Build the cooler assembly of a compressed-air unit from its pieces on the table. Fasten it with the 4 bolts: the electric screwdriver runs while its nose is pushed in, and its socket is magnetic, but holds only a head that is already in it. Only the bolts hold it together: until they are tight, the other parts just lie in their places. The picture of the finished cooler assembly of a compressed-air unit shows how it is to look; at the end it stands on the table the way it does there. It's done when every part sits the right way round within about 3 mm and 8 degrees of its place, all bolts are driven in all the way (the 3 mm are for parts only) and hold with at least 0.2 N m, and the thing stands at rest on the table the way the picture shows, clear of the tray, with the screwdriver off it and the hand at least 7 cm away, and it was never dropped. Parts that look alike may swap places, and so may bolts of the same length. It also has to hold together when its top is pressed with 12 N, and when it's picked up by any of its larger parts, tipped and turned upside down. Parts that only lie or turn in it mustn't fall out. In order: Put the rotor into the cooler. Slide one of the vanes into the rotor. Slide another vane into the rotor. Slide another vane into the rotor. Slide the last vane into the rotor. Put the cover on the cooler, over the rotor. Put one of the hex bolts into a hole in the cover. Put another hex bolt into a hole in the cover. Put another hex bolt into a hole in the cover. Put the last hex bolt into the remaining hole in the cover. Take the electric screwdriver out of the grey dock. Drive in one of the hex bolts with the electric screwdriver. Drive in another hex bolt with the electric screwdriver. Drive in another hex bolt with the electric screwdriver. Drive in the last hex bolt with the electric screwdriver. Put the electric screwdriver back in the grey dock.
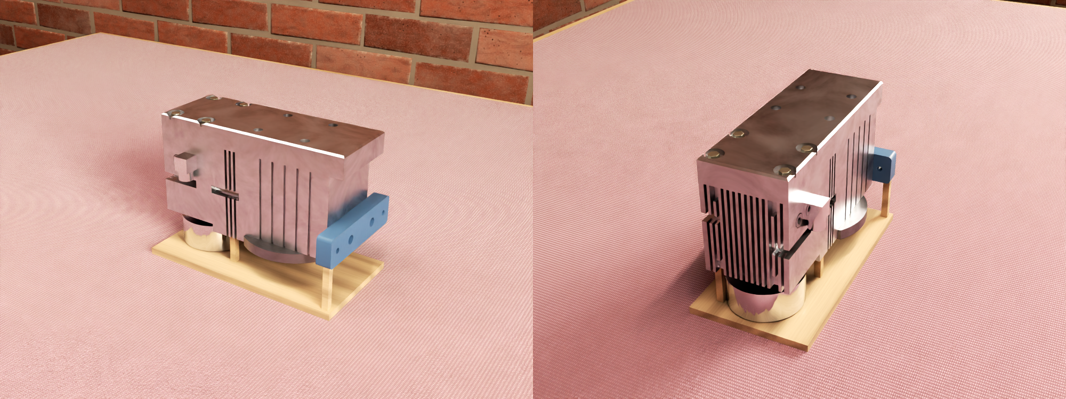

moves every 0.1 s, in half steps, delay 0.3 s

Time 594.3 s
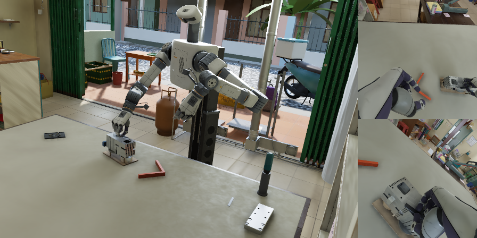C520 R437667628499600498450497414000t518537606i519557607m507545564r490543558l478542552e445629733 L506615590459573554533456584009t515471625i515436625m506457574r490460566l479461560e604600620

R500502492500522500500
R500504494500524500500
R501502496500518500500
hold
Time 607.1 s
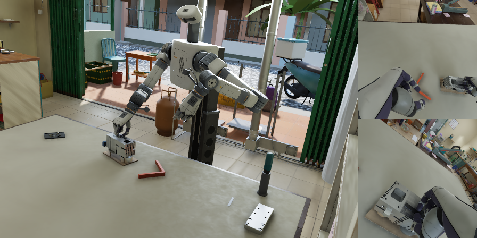C520 R437666626498600498431497428000t518537605i519557607m507545564r490543558l478542552e453630728 L506616590459573554533456584009t515471625i515436625m506457574r490460566l479461560e604600620

R500496500l500500499
hold
hold
hold
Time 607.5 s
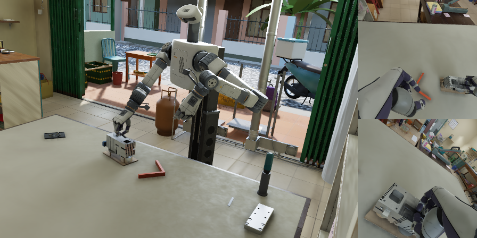C520 R437663626498600498431497428000t518537605i519557607m507545564r490542557l478542552e448627728 L506616590459573554533456584009t515471625i515436625m506457574r490460566l479461560e604600621

hold
hold
hold
Rt500503499
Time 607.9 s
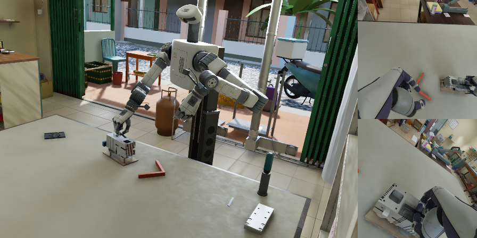C520 R437663626498600498431497428000t518537605i519557607m507545563r490542557l478542551e448628728 L506616590459573554533456584009t515471625i515436625m506457574r490460566l479461560e604600620

hold
hold
hold
hold
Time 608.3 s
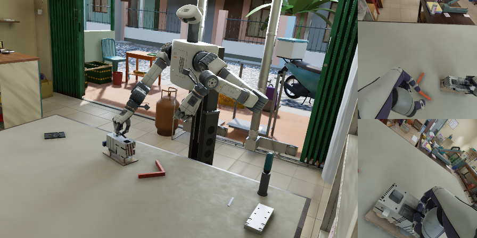C520 R437663626498600498431497428000t518537605i519557607m507545563r490542557l478542551e448628728 L506616590459573554533456584009t515471625i515436625m506457574r490460566l479461560e604600620

hold
hold
Rt501502500l501500500
Ri500499500
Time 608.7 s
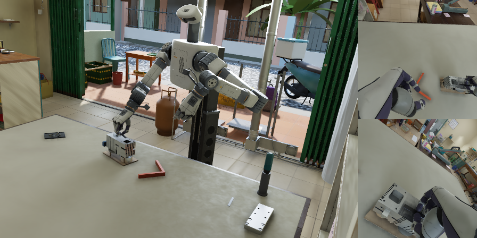C520 R437663626498600498431497428000t517538605i519555607m507545563r490542557l478542551e448628728 L506616590459573554533456584009t515471625i515436625m506457574r490460566l479461560e604600620

hold
Rt500502499i500498500
hold
Rt500502499
Rt500502499
hold
Ri500498499
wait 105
Rt500502500i500499500
Rt500497501i500503501m500500502r500500502l501499502e491494497
R500500500502500499500t500491501i499509501m500499507r500499504l501498506
R498500501t500489502i499511501m500499506r500498508l501498507e484488496
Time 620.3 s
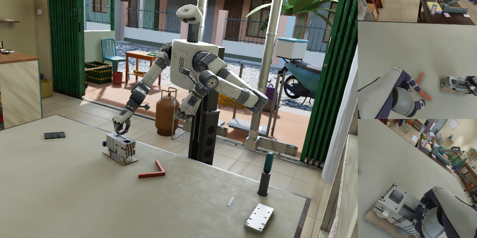C520 R437663626498600498431497428000t518541605i519553606m507545563r490542557l478542551e448628728 L506616590459573554533456584009t515471625i515436625m506457574r490460566l479461560e604600620

R498498499t500491502m499500506
R496498499t500496500i499504500m499500505r500499504l500499502e483484499
R498498501m500500504r500500502l500500501
R496500501502500499500e483484499
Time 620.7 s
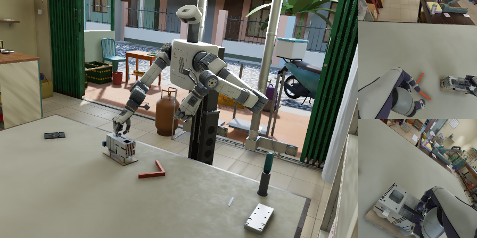C520 R437663626498600499431498428008t518531607i518563608m506544570r490540564l479539558e446626727 L506616590459573554533456584009t515471625i515436625m506457574r490460566l479461560e604600620

R499502498501500498500l500500501
R498506499e487488498
R499508498
R498510501e487488498
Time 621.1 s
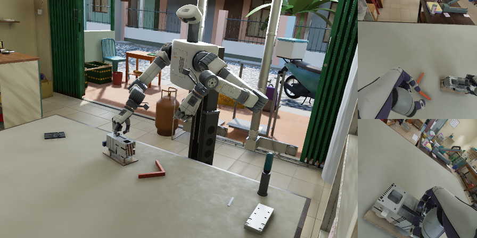C520 R436663626499600499431499428010t518530606i518565608m506544574r490540566l479539559e443623727 L506616590459573554533456584009t515471625i515436625m506457574r490460566l479461560e604600620

R500510500
R500508500e489488497
R502506499
hold
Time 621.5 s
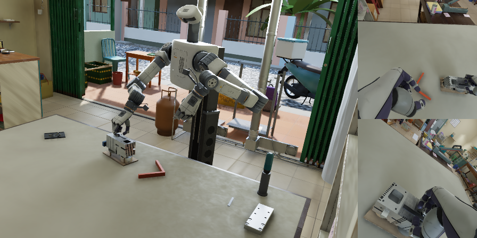C520 R436665626499600499431499428010t518530606i518565608m506544574r490540566l479539560e441621727 L506616590459573554533456584009t515471625i515436625m506457574r490460566l479461560e604600620

hold
hold
hold
hold
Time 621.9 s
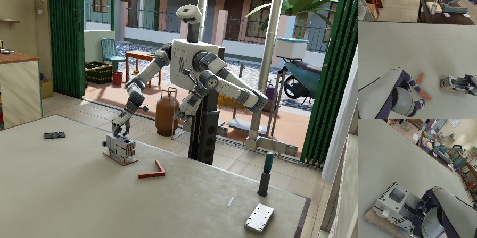C520 R436666626499600499431499428010t518530606i518565608m506544574r490540566l479539560e440620727 L506616590459573554533456584009t515471625i515436625m506457574r490460566l479461560e604600620

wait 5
R500502500
R500504500
R500506500
hold
R500504500
R500506500
Rt500503501i500497501
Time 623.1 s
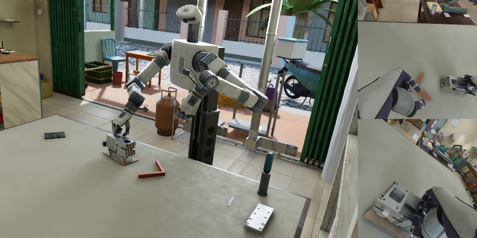C520 R436667626499600499431499428010t518529606i518565607m506544574r490540566l479539560e440620727 L506615590459573554533456584009t515471625i515436625m506457574r490460566l479461560e604600620

R500506500t500502500i500499500r500500499l500500499
Rt500504499i500497499m500500497r500500497l500500498
Rt500504499i500497499l501500497
Rm500500497r500500497
Ri500498500m500500497r500500497l501500497
Rt500501500i500498500m500500497r500500497
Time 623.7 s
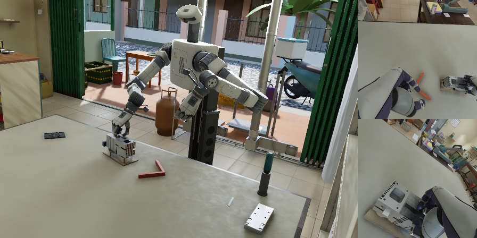C520 R437667626499600499431499428005t518533605i518562606m507544572r490540564l479539558e440620727 L506616590459573554533456584009t515471625i515436625m506457574r490460566l479461560e604600620

Rt500501500m500500497r500500497l500500498
Rt500502500i500498500m500500497r500501497l500500498
Ri500498500m500500497l500501498
Rm500500497r500501498
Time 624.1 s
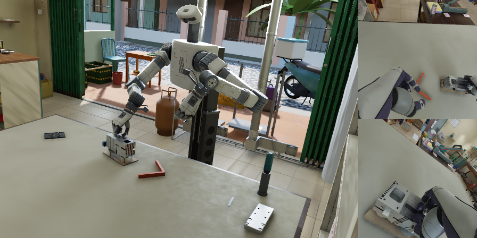C520 R436667626499600499431499428001t518535605i518560606m507544568r490540561l480539555e440620727 L506616590459573554533456584009t515471625i515436625m506457574r490460566l479461560e604600620

Rt500502499i500498500m500501498r500501498l500501499
Rl500501499
Rm500501499r500501499
Rl500501499
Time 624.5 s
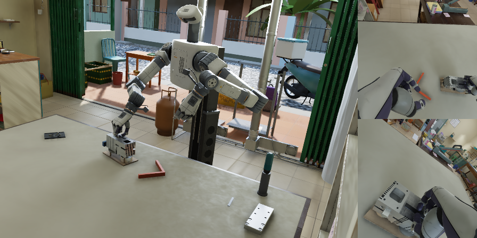C520 R437667626499600499431499428000t518537605i519558606m507544565r490541558l479540553e440620727 L506616590459573554533456584009t515471625i515436625m506457574r490460566l479461560e604600620

Ri500498500
Re574560502
hold
Rt500503499i500497499
Rt500503500
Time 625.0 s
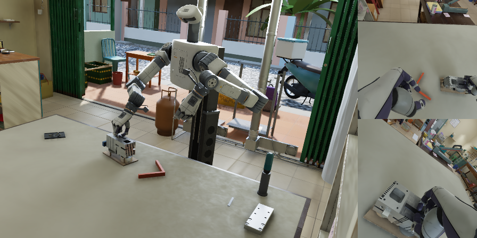C520 R436667626499600499431498428000t517537605i519558606m507545563r490542557l479541551e440620727 L506616590459573554533456584009t515471625i515436625m506457574r490460566l479461560e604600620

hold
hold
hold
hold
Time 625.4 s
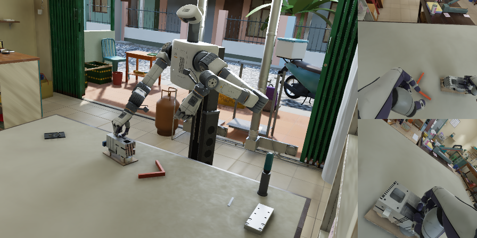C520 R437667626499600499431499428000t518537605i519557606m507545563r490542557l479541551e450628727 L506616590459573554533456584009t515471625i515436625m506457574r490460566l479461560e604600620

R498506501m500499501l500500501
hold
Rr500500501
hold
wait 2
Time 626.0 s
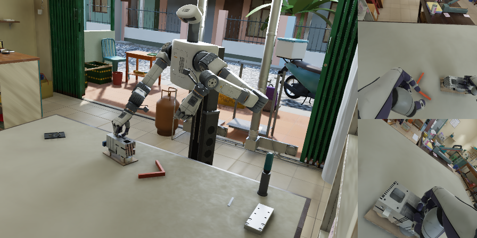C520 R437667626499600499431499428000t518537606i519558606m507544565r490542558l478541552e450628727 L506615590459573554533456584009t515471625i515436625m506457574r490460566l479461560e604600621

hold
hold
Rm500500501
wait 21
R498504501
R498502501
hold
hold
hold
hold
hold
hold
hold
hold
Re524516497
hold
hold
R500502500
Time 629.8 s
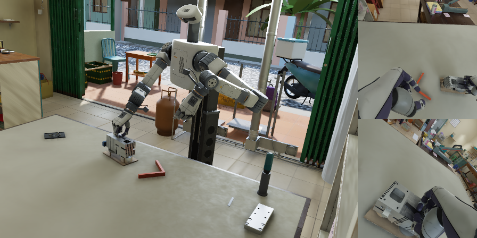C520 R437667626499600499431499428000t518537606i519558607m507544565r490542558l478541552e450628727 L506615590459573554533456584009t515471625i515436625m506457574r490460566l479461560e604600620

hold
hold
hold
hold
hold
